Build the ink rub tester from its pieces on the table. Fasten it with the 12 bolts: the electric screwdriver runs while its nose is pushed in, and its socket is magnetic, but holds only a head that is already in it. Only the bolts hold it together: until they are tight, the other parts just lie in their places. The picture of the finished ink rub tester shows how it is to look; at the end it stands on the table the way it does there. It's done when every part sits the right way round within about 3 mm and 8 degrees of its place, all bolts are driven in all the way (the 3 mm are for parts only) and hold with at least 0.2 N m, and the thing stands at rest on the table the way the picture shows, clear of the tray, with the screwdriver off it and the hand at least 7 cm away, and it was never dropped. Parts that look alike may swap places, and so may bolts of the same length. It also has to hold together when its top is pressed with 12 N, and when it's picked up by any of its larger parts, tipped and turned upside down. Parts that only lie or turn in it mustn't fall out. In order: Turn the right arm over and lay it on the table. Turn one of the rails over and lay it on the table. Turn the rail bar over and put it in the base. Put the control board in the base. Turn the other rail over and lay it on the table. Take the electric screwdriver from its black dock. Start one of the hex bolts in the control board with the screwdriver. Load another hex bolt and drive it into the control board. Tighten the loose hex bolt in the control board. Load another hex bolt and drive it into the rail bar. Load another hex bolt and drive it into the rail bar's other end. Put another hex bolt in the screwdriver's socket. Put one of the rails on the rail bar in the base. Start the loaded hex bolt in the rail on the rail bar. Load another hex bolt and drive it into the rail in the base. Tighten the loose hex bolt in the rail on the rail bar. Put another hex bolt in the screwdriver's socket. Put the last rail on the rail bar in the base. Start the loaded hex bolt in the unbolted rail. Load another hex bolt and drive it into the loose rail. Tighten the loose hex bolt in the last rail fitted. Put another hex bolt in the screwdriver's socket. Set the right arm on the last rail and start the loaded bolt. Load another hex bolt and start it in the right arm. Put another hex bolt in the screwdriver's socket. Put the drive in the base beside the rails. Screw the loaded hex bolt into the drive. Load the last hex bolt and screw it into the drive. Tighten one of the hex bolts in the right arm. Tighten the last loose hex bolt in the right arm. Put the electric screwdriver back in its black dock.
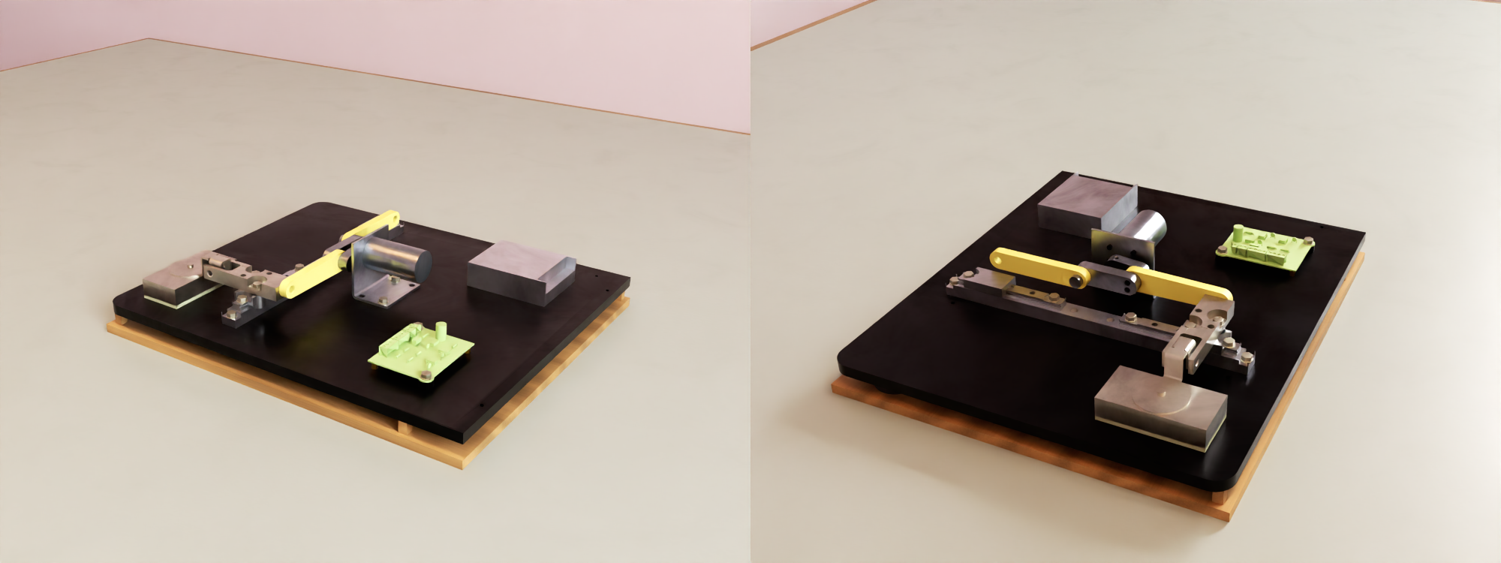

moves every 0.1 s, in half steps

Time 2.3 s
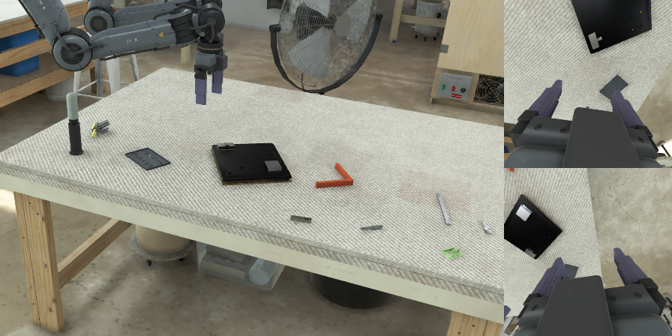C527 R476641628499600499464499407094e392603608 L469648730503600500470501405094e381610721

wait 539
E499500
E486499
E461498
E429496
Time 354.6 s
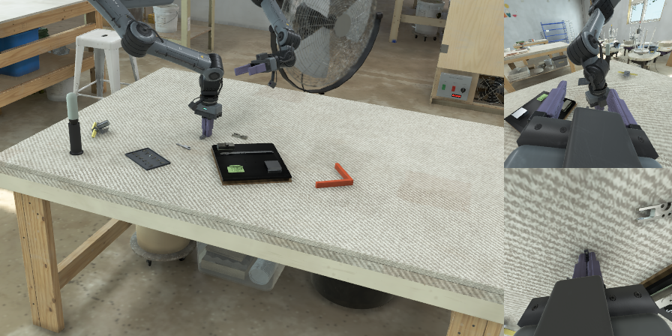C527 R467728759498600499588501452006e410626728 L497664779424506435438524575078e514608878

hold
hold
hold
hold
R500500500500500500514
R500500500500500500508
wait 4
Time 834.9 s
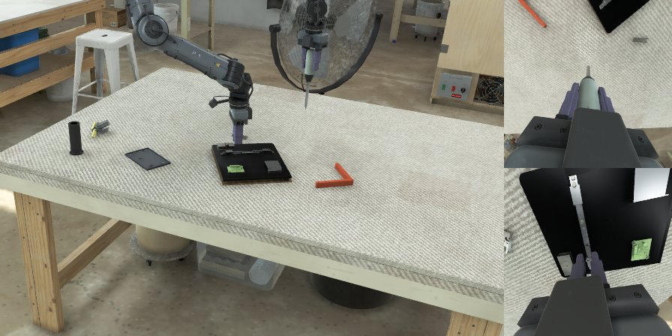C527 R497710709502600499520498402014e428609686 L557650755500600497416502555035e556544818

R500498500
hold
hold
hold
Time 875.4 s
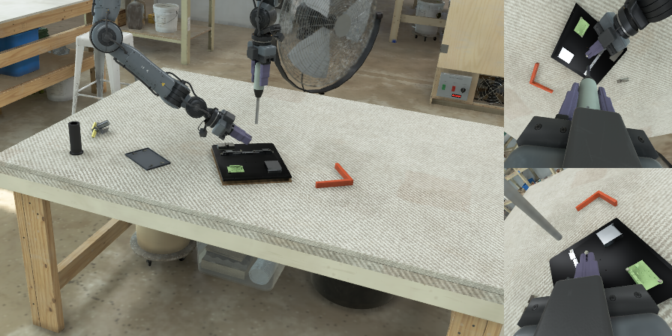C527 R512704701586551502492518402002e391616693 L513650707499600497433501574035e541553768

R565490505471462487500 L539476479500454500500
R553492501477470489500 L533482484500464500500
R534494503485480493500 L521490492500476500500
R517496503490488497500 L509494496500486500500
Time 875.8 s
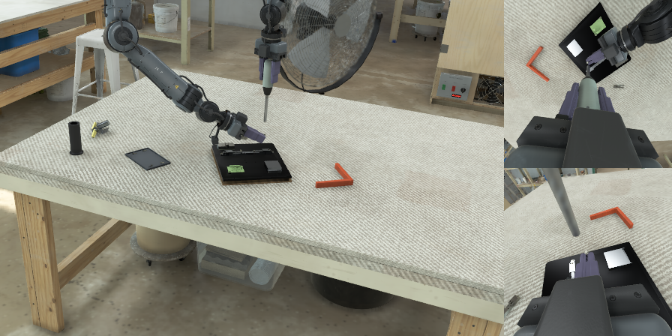C527 R523702702588546512513502401002e404614688 L519647704500600497417501556035e541552768

hold
hold
L500498500
hold
hold
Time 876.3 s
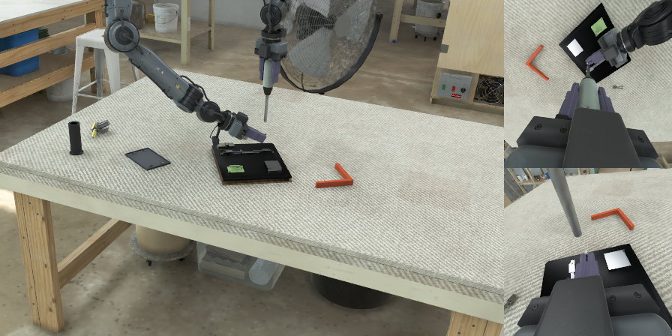C527 R523702702588546513514501401002e405614688 L519647704500600497416501555035e541552767

hold
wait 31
R500496500500502500500
R498486501500508500500
R497472502500516500500
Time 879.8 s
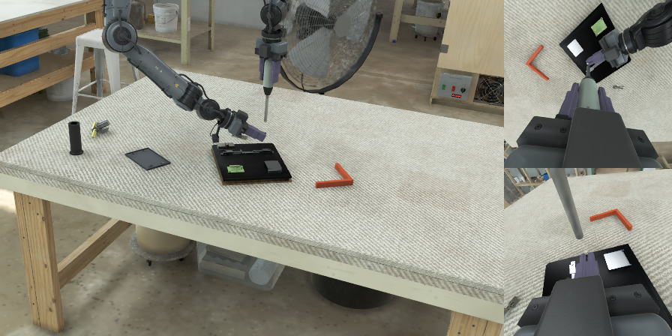C527 R523700702588546509510501400002e403614688 L519647704500600497416501555035e541552767

R500458503500524500500
R500458503499524498500e467508516
R498468501499518498500
R497480500500512500500
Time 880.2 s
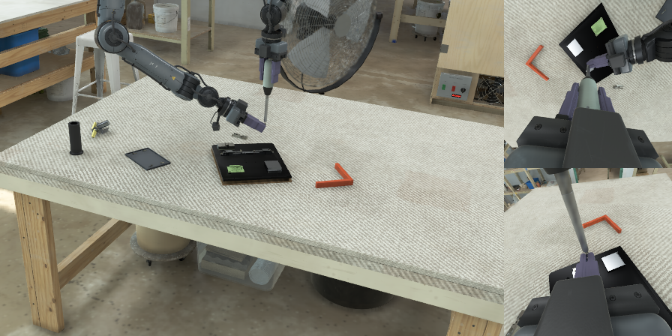C527 R522692702589546495494501400002e396616691 L519647704500600497416501555035e541552768

R500488500
R501494502
R498498501
R496498501
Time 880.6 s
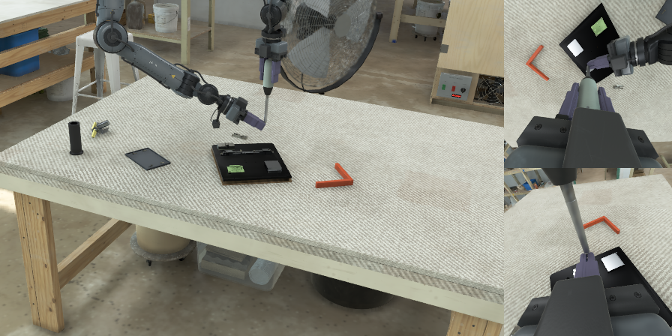C527 R522690702589546494493501400002e395616692 L519647704500600497416501555035e541552767

hold
R499498496
R502498496
R502496496500496500500
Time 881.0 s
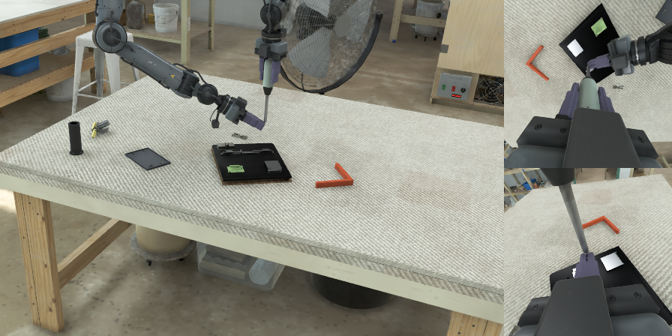C527 R522690702588546495493501400002e395615691 L519646704500600497416501555035e541552768

R502496499500486500500
R502496499
R500496500500508497500
R501496504500522497500
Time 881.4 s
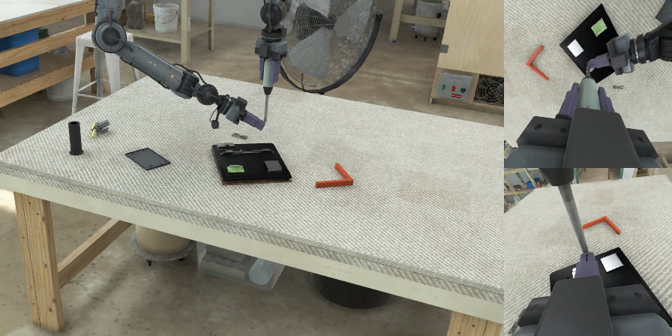C527 R521690701589546495494501400002e395615690 L519646703499600497416501555035e541552767

R499496506500526500500
R500496500
R500496500499498498500
R500498497499490498500
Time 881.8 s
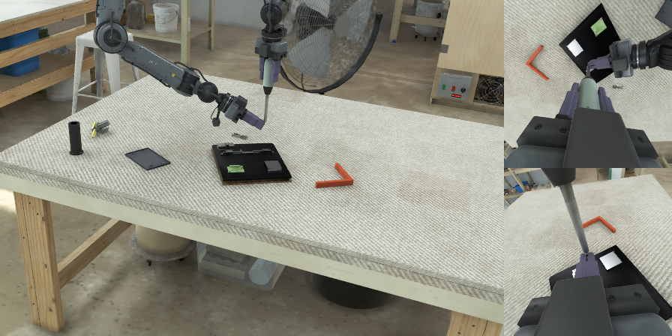C527 R521690701588546489487500401002e394616695 L519646704499600497416501555035e541552768

hold
R500498500502498499500
hold
hold
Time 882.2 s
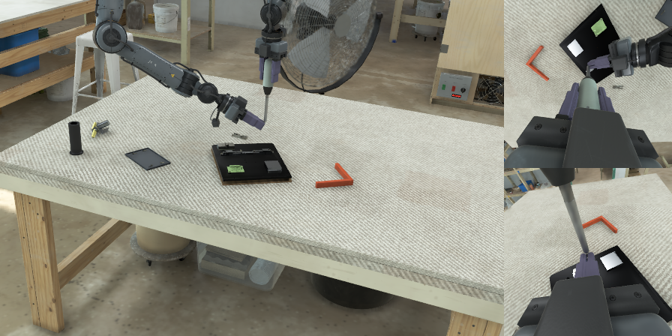C527 R521690701588546491489501401002e394616693 L519646703499600497416501555035e541552768

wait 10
R500498500
R501502502
R501506502
R500504503
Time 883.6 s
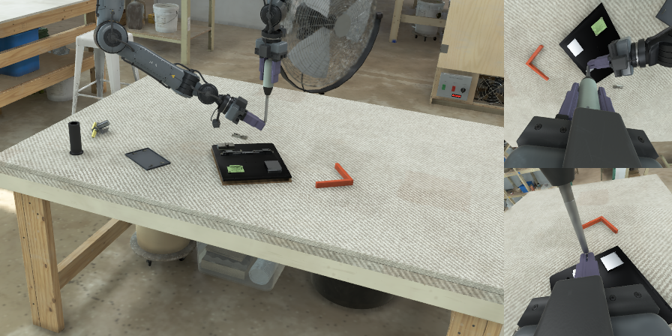C527 R522691702589546491489501401002e395616694 L519647704500600497416501555035e541552768

R498500501
R497500500
R498500497 L502496499499500498500
R500500497
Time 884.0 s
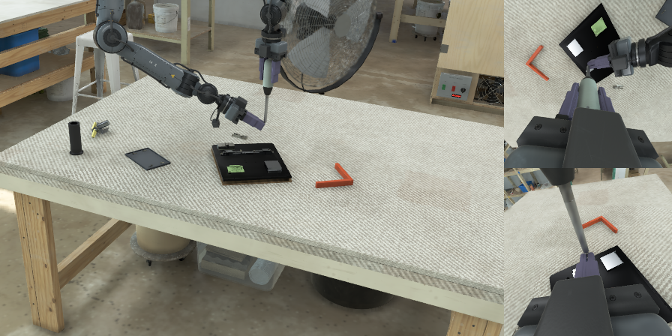C527 R521690702588546491489501401002e395616694 L519646704500600497416502555035e541552768

L502498499
R504498502
R502498503500496500500
R500496500500488500500
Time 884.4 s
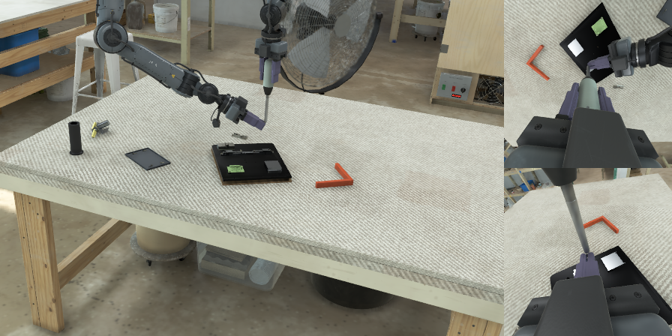C527 R522690702588546493492501400002e395616693 L519646704500600497416502555035e541552767

R499496496499488498500
R499494496499502498500
R500496500500518500500
R501496504502524499500
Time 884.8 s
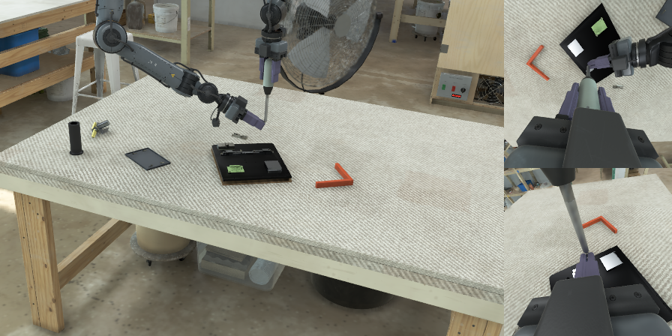C527 R521690702588547489487501401002e394616694 L519646704500600497416501555035e541552767

R501496502500520497500
R500496500499504498500
R499496498499490498500
hold
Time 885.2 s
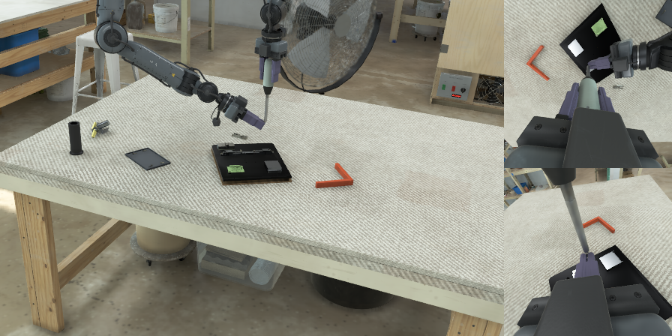C527 R521690701588546487485501401002e394617696 L519646703500600497416502555035e541552768

hold
hold
hold
hold
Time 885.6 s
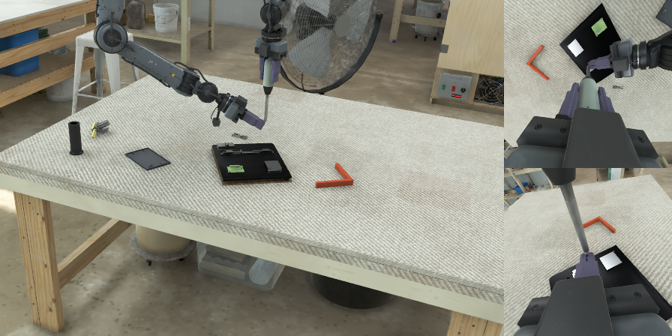C527 R521690702588546488486501401002e394617696 L519646703500600497416502555035e541552768

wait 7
L500502500500498500500
L500502500500484500500e498490494
L500504500500470500500e499486491
L502504499500464500500
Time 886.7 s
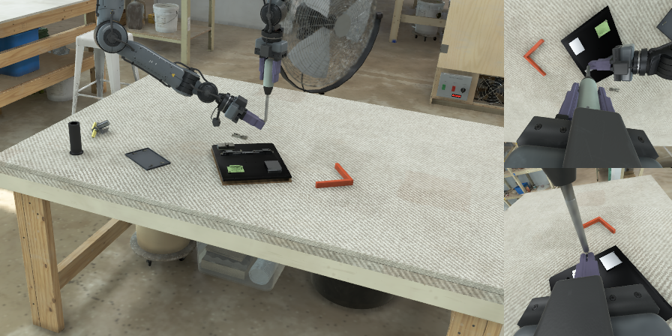C527 R521690701588546488486501401002e394616696 L519646703500600497409501542035e541550767

L498502501500464500500
L498502501500464500500
L500504500500466500500e500500500
L500502500500478500500
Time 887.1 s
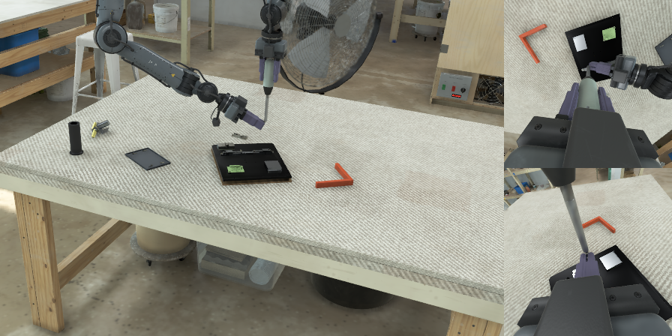C527 R521690702588546488486501401002e394617696 L519646703501600498402501517035e541551767

hold
hold
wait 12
R500500500
R500504500
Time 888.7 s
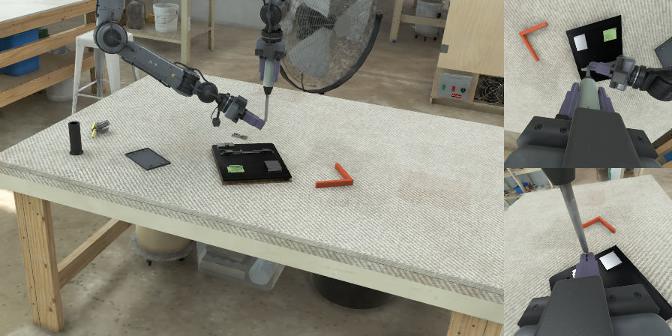C527 R521690702588546488486501401002e394617696 L519646703501600498401501516035e541550767

R500512500
R497522500
R496532498
R499538498
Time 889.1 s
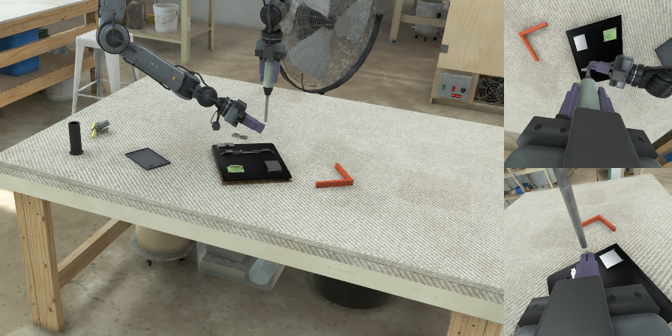C527 R521694701588545488486501401002e396617697 L518647703501600498401501516035e541551767

R502538499
R501530502
R500516500
hold
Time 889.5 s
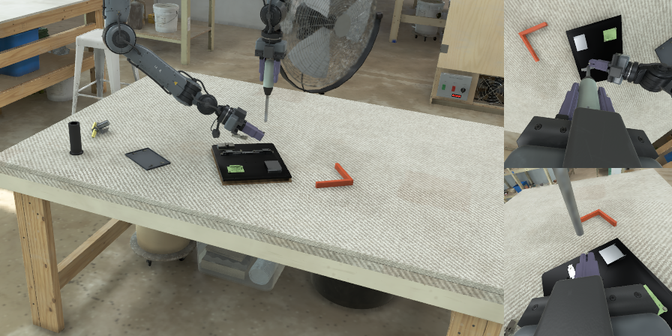C527 R521700702588545488486501401002e400618700 L518647703501600498401501516035e541551767

hold
hold
R500502500
hold
hold
